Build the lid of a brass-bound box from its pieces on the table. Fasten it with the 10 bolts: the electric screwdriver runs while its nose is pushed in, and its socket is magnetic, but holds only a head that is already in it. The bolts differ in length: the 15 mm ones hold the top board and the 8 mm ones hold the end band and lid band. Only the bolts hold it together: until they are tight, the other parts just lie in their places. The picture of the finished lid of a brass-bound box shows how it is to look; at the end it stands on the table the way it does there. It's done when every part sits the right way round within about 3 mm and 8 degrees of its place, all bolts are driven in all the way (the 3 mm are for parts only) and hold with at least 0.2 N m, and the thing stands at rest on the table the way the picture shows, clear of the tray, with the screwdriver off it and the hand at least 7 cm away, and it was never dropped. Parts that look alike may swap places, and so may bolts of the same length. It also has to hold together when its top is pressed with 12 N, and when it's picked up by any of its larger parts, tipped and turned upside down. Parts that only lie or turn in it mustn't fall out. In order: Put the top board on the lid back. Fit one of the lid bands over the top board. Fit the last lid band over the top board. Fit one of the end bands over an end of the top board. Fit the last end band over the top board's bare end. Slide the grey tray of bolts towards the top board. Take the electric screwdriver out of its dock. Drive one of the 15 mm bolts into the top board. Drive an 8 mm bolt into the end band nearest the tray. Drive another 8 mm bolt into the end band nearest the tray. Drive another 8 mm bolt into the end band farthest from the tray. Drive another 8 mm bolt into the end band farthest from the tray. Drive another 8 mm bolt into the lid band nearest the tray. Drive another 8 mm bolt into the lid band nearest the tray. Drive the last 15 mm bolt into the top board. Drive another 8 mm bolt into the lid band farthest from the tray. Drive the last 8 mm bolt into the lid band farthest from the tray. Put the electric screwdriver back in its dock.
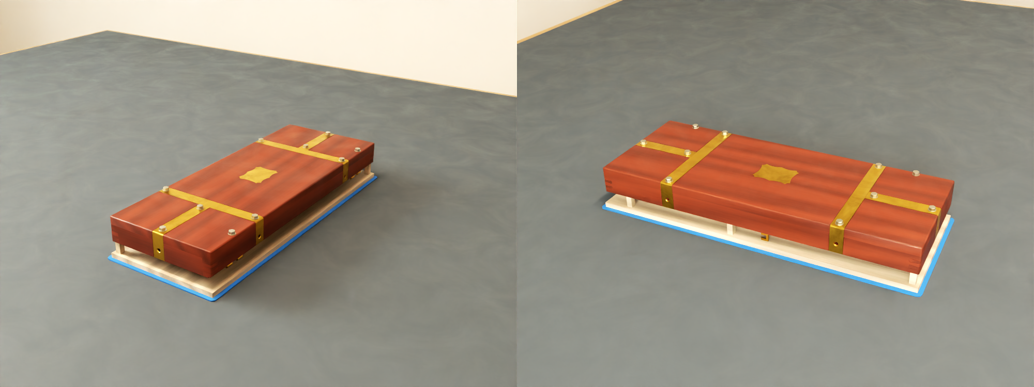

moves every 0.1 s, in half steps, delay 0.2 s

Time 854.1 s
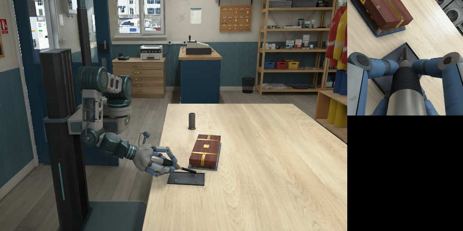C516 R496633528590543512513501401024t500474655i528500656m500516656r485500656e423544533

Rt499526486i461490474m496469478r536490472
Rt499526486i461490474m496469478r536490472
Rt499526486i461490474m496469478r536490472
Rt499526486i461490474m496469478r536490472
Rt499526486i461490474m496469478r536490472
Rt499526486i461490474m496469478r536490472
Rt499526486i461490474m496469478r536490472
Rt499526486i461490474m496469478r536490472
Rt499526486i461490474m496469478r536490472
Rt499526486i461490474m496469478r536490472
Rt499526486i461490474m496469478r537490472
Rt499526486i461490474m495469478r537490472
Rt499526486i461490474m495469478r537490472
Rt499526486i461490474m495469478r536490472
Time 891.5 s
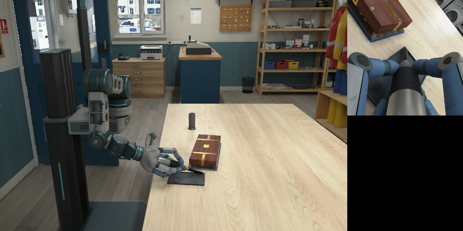C516 R503634529590542512513501401023t500474655i528500656m500516656r485500656e428546532

Rt499527486i462491476m493471480r537490472
Rt499527485i462491476m493471480r536490472
Rt499526486i462491476m493470480r536490473
Rt499526486i462491476m493470480r536490473
R500498503t499526486i462491476m493471480r536490472
R497494503t499527486i462491476m493471480r537490472
R489492502t499527485i462491476m493471480r536490472
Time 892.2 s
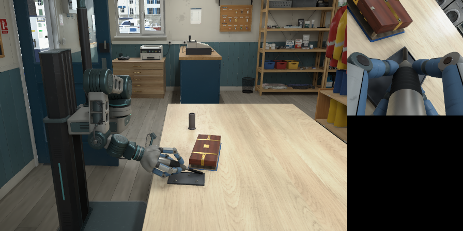C516 R503634529590542512513501401023t500474655i528500656m500516656r485500656e428546532

R477490499t499527485i462491476m493470480r536490473
R469490493t499526486i462491476m493470480r536490473
R468490492t499526486i462491476m493471480r536490472
R476494495t499526486i462491476m493471480r537490472
